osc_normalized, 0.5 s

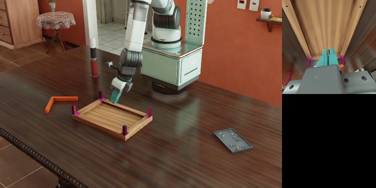R 444 24 112, 12 -37 -92, 96 28 1, 6. Camera 1365 983 815, -67 -58 -46, -65 76 0

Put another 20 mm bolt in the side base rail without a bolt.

[0.195, -0.602, -0.177, -0.365, -0.084, -0.237, 0.93]
